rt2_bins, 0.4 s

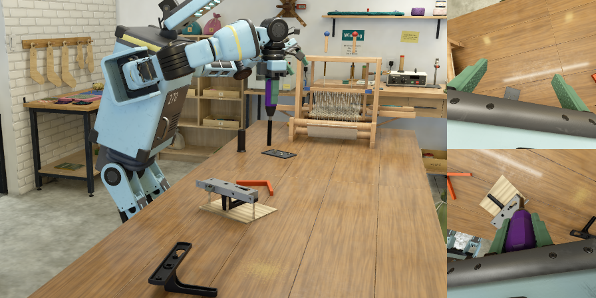R 531 -349 403, 0 0 -100, 50 -86 0, 34. L 540 349 443, 57 0 -82, -41 -86 -29, 110. Base. Camera 766 -1904 637, -23 94 -24, 97 24 1

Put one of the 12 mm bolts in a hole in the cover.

0 128 128 128 128 128 128 255 128 128 128 128 128 128 1 146 83 128
